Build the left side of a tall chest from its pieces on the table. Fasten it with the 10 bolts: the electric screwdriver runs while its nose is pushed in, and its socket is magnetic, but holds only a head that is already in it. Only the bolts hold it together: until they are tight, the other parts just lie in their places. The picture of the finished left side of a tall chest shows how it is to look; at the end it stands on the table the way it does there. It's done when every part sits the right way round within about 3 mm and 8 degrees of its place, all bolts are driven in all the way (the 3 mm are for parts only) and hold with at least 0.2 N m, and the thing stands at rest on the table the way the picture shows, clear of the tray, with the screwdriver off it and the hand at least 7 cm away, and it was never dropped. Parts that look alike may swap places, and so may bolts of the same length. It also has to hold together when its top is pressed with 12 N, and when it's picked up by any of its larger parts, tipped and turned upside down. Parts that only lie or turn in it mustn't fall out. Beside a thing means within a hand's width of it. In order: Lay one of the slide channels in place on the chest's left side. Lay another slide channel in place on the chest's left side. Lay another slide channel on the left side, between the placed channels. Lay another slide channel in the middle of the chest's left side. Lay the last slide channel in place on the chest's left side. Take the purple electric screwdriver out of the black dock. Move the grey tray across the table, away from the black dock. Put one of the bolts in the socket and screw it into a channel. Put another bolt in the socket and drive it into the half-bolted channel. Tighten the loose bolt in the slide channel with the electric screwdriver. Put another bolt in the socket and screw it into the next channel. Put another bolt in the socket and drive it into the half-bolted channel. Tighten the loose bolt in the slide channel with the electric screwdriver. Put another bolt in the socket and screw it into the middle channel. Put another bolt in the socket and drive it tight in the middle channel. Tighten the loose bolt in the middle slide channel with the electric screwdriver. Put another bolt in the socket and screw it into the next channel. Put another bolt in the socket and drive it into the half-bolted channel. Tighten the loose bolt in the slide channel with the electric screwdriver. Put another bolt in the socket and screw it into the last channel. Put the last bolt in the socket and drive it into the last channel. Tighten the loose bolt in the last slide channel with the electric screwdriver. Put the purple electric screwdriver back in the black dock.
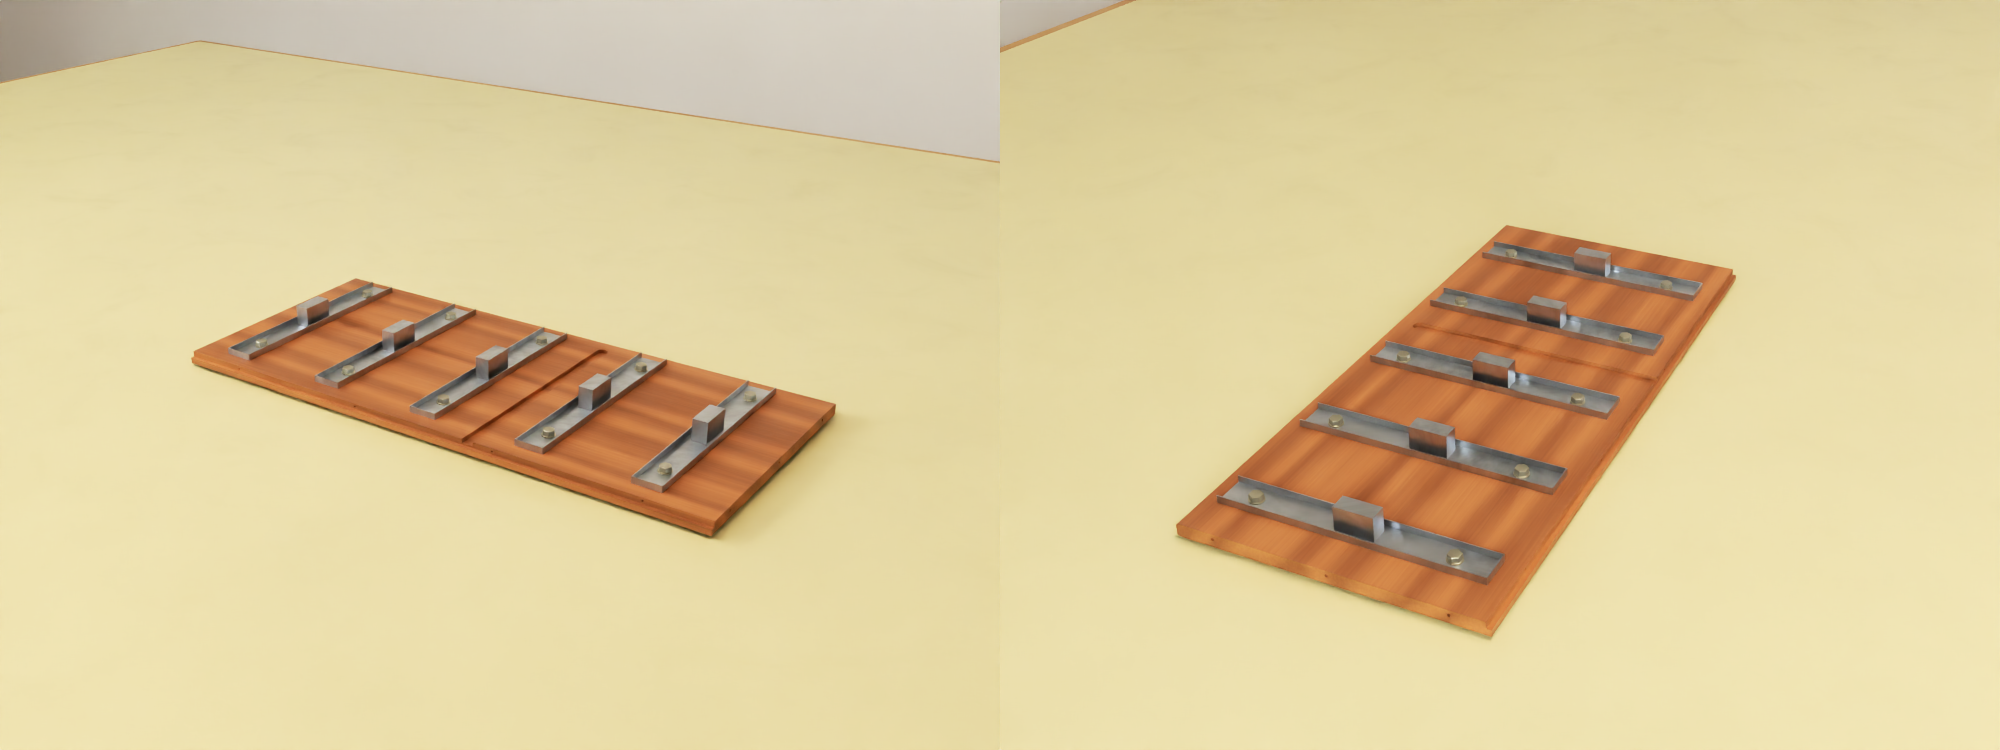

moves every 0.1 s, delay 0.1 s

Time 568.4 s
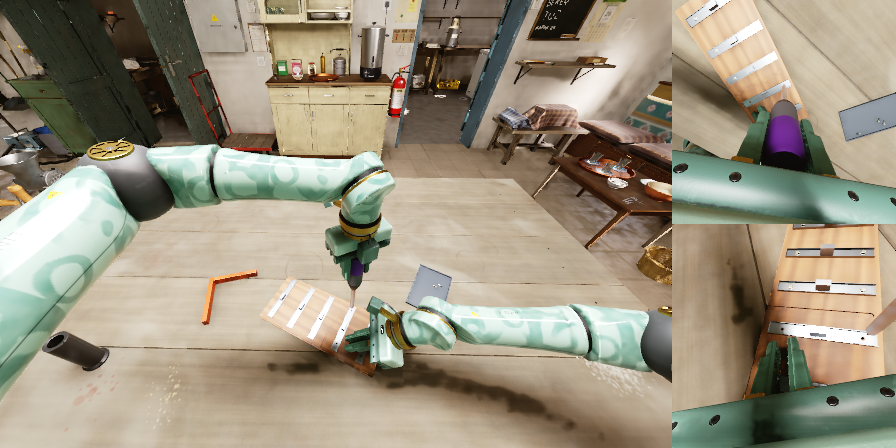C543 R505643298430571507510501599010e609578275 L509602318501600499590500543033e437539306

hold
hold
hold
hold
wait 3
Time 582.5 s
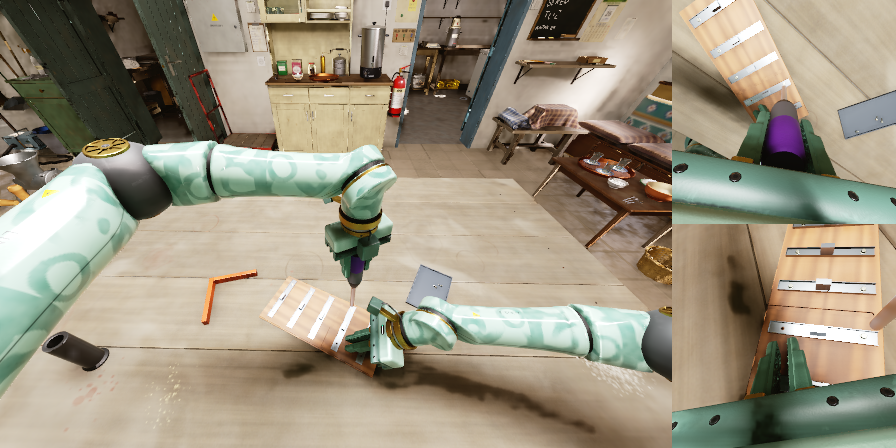C544 R506642298430571506510501599010e609578274 L509599318501600499590500543033e437538306

R506484503493508499500 L494470489
R512486507487514500500 L490464484
R519491511481521501500 L488464482
R524495515477527500500 L489470485
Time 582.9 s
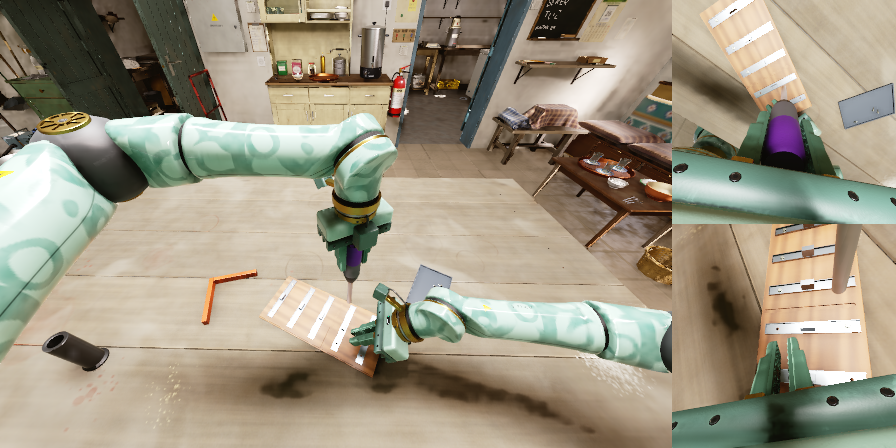C543 R510637300432573507526515595010e612576273 L506587313501600499590500543033e434531305

R525496517475529500500 L492479490
R525497517474530501500e510494493 L496488495
R527499517475530501500 L498495498
R527499517476530501500
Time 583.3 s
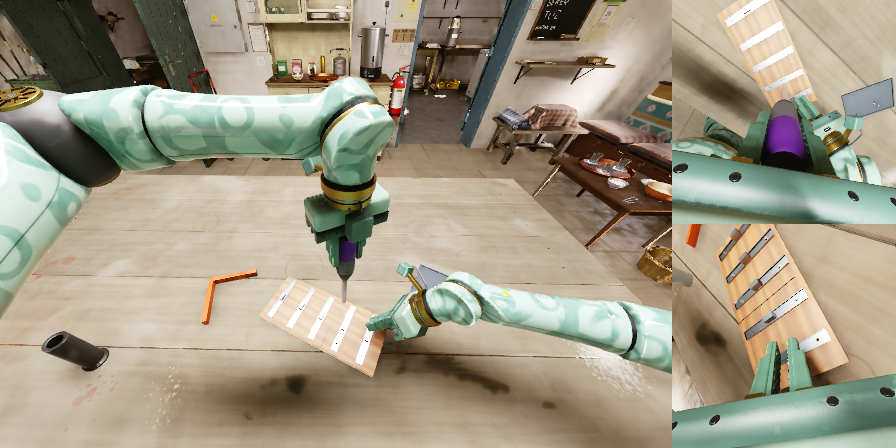C543 R521636307435575508561546564010e616574269 L503579310501600499590500543033e430525304

R526499516476531501500
R526500516476531502500
R527499516476531502500
R527499517477531502500
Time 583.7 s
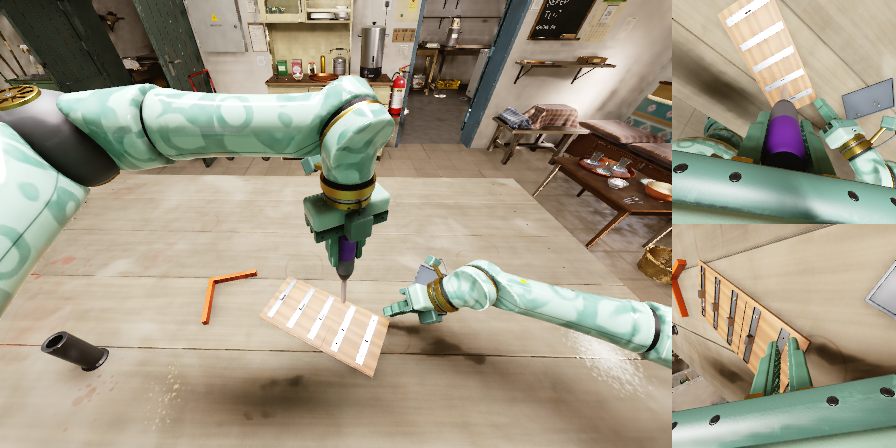C543 R532636314437577510578562511010e620572265 L503579310501600499590500543033e430525304

R526499517477532502500
R526499517477532502500
R526499517478532502500
R526499516478532502500e503493500
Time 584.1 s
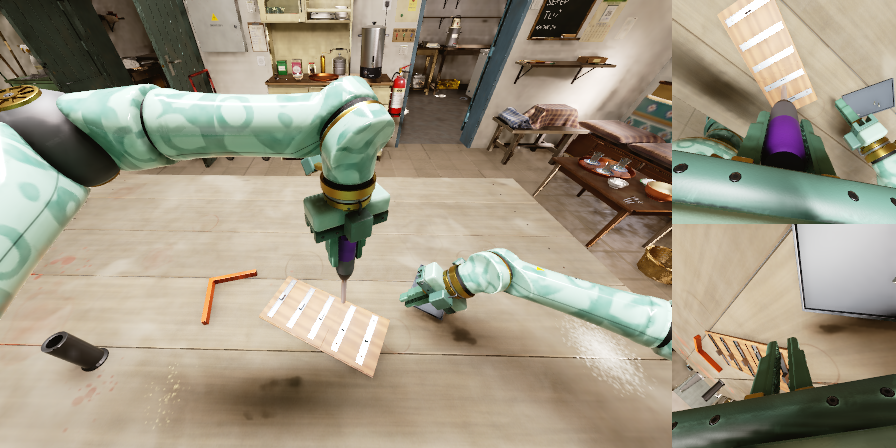C543 R544635321440579512567558454010e622571263 L503579310501600499590500543033e430525304

R527499516479532502504
R527499517479533503500
R527499518479534503497
R527500517480533503500
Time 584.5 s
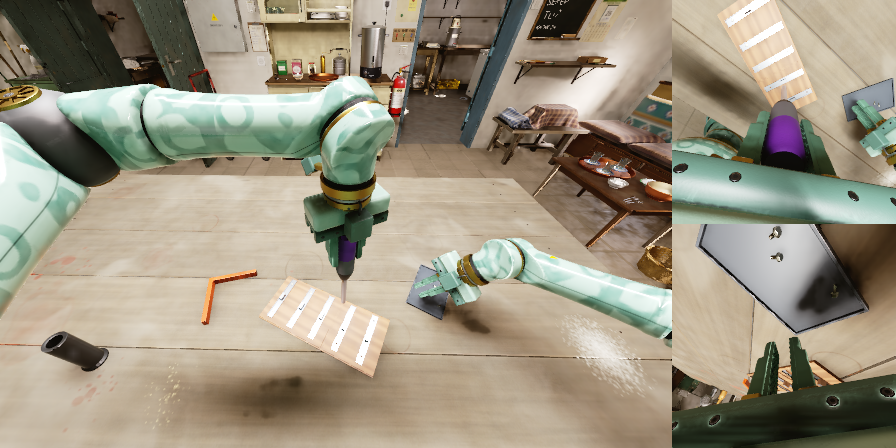C543 R555635329443581515532538413013e623569263 L503579310501600499590500543033e430525304

R527499516481533503500
R526499515481533503500
R525500515482531503500
R519504512487524503500
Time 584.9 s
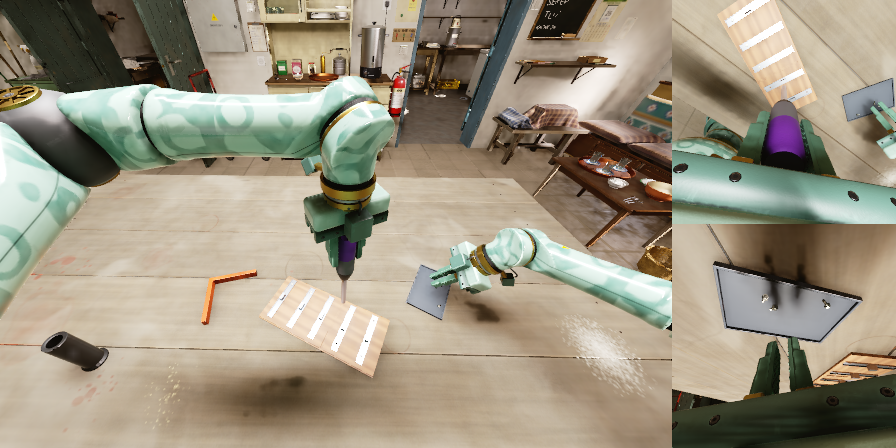C543 R566635336448583518484511402011e623568263 L503579310501600499590500543033e430525304

R512509508492515502500
R505511503496508501500
R501510500
R500506499
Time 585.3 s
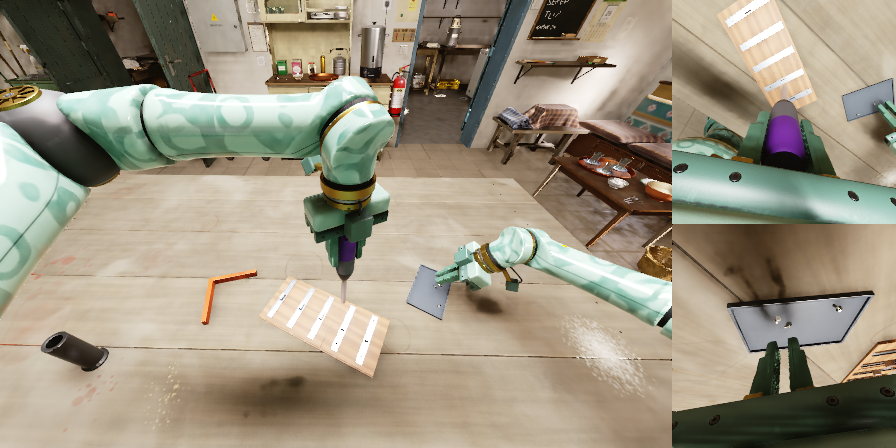C544 R571639338449584519464499407011e622569264 L503579310501600499590500543033e430525304

hold
hold
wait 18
R501501499
R503503499
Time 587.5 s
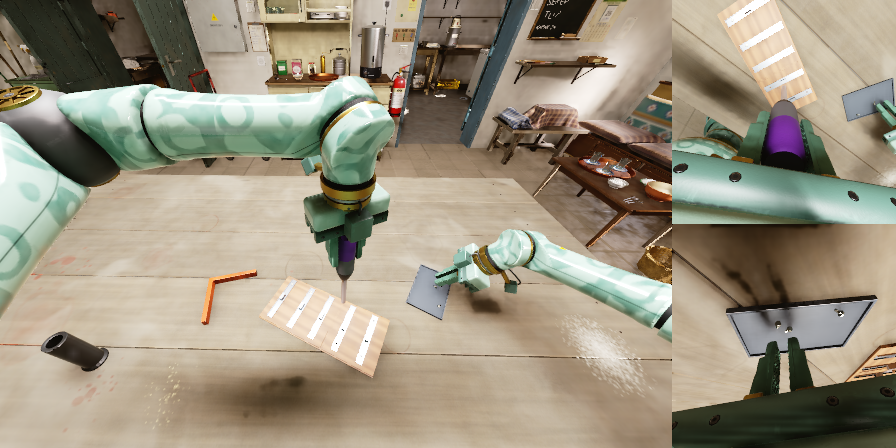C543 R571640338449584519465500406011e621570264 L503579310501600499590500543033e430525304

R504503499500499500500
R503503499
R503503498
R503503498
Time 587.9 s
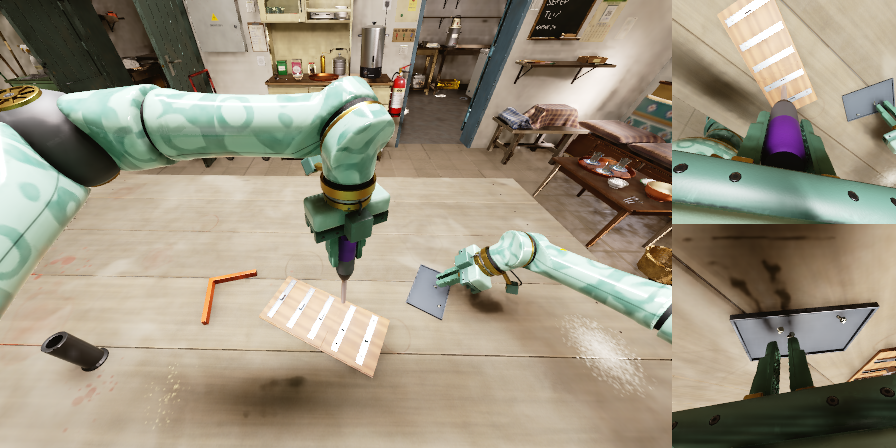C543 R572641338449584518466500406011e621570264 L503579310501600499590500543033e430525304

R503503499
R502504499
R501504499
R500504500
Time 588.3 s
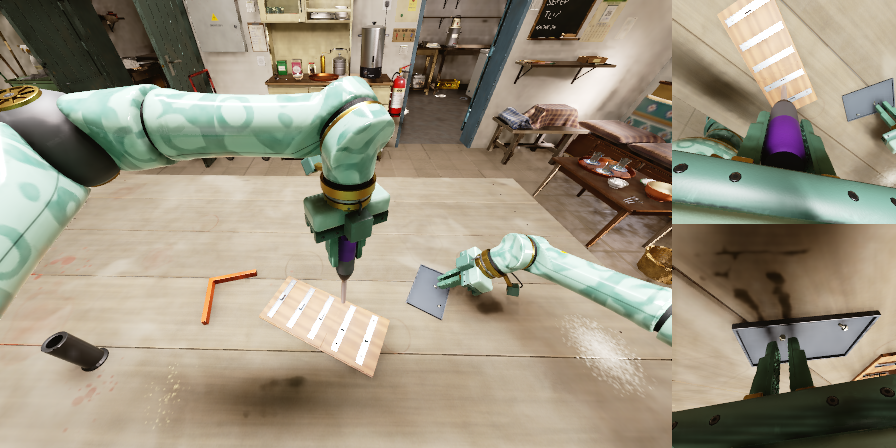C543 R573643338449584518465500406011e621571264 L503579310501600499590500543033e430525304

R500503500
R500503500
R500499499
hold
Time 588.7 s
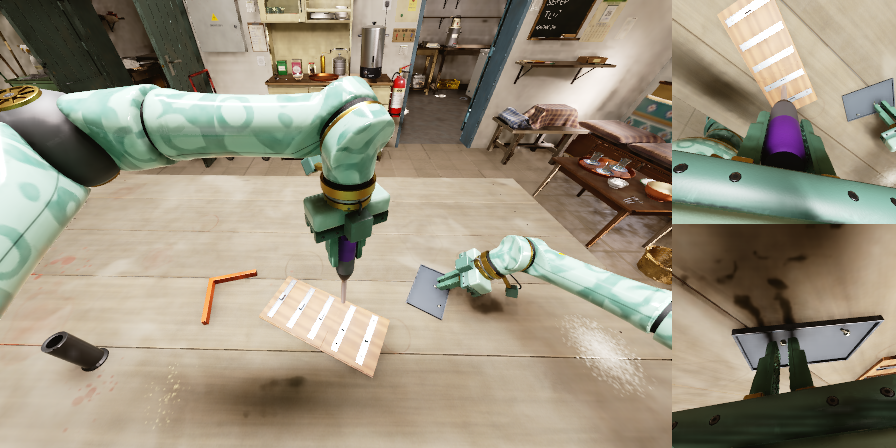C543 R573644338449584518465500406011e621572264 L503579310501600499590500543033e430525304

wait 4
R500500500
hold
hold
R500499500500500500496
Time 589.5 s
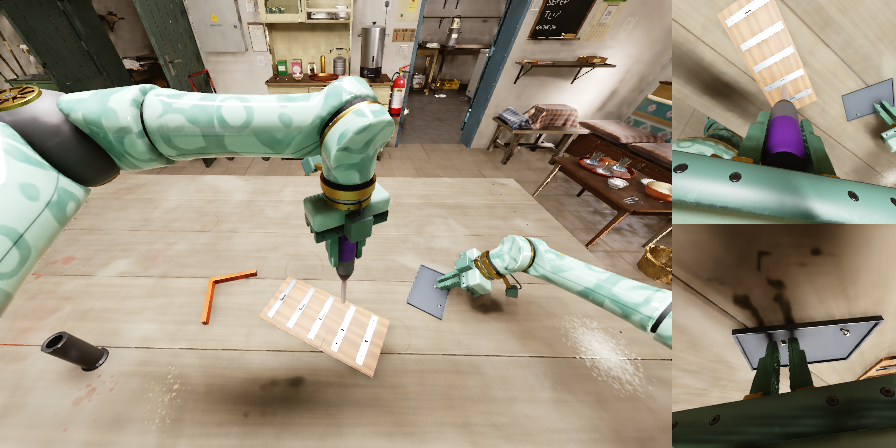C543 R573644338449584518465500406011e621572264 L503579310501600499590500543033e430525304

hold
R500500500500500500497
hold
hold
